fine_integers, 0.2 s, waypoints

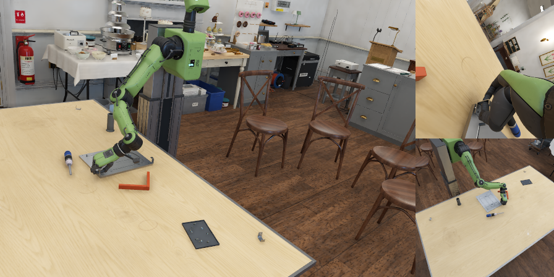R 265 -625 780, -43 -9 -90, -6 -99 13, 0, tips 18 39 106, 19 50 108, 7 45 63, -10 43 56. Base. Camera 1563 -1352 1657, -62 67 -40, 68 72 15
26540,-62488,78024,29553,-1377,-6690,0,1753,3871,10570,1931,5026,10766,652,4504,6281,-986,4329,5552,0,0,0

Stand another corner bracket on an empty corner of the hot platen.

26677,-62343,77824,29519,-1381,-6687,0,1963,4751,10084,2128,4227,10182,651,4507,6273,-985,4337,5554,22,0,10
